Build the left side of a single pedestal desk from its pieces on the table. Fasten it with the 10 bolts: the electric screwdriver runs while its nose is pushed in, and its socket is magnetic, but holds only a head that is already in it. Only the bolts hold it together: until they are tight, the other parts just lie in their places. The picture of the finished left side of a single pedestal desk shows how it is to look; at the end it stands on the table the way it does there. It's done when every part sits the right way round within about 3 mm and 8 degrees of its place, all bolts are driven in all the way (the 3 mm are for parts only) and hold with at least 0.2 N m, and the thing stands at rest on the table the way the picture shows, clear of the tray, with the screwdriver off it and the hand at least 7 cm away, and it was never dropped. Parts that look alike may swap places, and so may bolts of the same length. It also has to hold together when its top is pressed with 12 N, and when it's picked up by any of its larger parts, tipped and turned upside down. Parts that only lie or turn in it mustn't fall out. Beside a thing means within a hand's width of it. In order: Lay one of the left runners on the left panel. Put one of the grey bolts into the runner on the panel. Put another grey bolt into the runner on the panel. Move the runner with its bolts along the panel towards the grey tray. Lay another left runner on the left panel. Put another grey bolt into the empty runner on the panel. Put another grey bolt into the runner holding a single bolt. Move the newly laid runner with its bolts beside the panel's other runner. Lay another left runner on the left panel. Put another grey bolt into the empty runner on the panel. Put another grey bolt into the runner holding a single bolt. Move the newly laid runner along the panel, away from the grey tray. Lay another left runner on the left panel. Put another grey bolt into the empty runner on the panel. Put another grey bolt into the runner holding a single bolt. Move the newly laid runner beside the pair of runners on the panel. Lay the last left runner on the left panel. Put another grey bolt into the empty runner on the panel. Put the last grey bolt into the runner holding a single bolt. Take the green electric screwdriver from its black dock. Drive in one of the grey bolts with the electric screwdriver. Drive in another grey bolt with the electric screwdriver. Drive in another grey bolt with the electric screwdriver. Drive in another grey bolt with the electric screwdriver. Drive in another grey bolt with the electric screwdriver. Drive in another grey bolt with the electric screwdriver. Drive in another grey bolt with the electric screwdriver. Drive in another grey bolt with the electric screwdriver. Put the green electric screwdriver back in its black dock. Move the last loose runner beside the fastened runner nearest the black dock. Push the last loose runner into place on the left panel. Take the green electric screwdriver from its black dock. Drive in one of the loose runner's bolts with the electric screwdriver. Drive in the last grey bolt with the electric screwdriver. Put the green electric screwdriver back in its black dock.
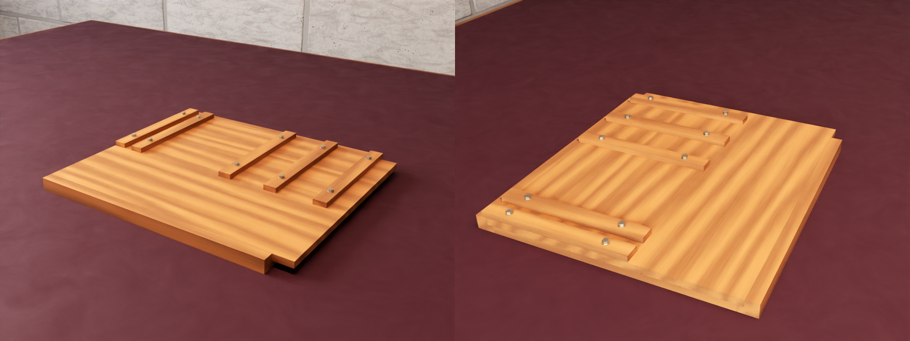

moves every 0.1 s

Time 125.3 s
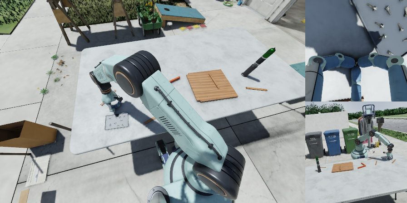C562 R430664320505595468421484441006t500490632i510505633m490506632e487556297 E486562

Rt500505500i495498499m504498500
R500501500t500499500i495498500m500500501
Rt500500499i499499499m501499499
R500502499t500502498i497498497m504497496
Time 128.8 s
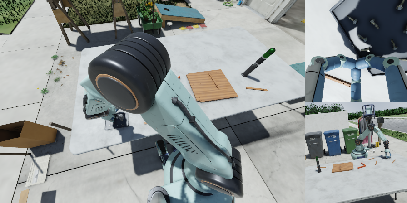C562 R432660310495595530422515440000t500492632i506503632m492504632e490535277 E486562

R501499496495500499500
R500499497496500499500i498498498
R499498500499500500500i497498497
R499497503504500501500
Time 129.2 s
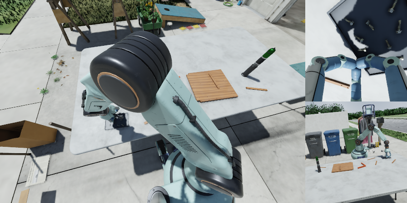C562 R432660309496597525422513439000t500492632i507504633m493504632e490534277 E486562

R500495506508500501500
R500495507508500501500
R499497504505500501500t500502498
hold
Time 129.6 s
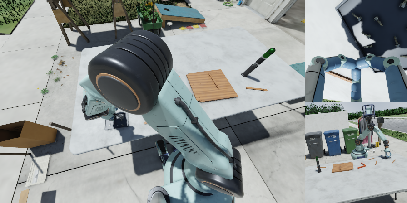C562 R431658311494594535422517440000t500493631i507504633m493504632e490533276 E486562

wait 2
Rt500502499
Rm503499498
hold
Ri496498497
R501499500
